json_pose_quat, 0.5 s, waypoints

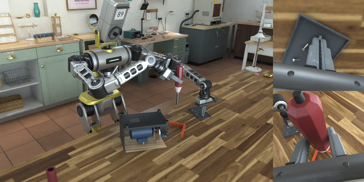R 516 131 1093, 42 71 -57, 86 -51 0, 33. L 499 434 775, 0 0 -100, -21 -98 0, 2. Base. Camera 1279 -859 1531, -69 62 -38, 67 75 0
{"right": {"position": [0.516, 0.131, 1.093], "rotation": [0.231, -0.768, -0.440, -0.403], "gripper": 0.033}, "left": {"position": [0.499, 0.434, 0.775], "rotation": [0.000, 0.994, -0.106, 0.001], "gripper": 0.002}, "base": [0.000, 0.000, 0.000]}

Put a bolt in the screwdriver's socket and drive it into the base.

{"right": {"position": [0.516, 0.131, 1.094], "rotation": [0.232, -0.768, -0.440, -0.404], "gripper": 0.024}, "left": {"position": [0.499, 0.428, 0.796], "rotation": [0.011, 0.993, -0.119, 0.016], "gripper": 0.004}}
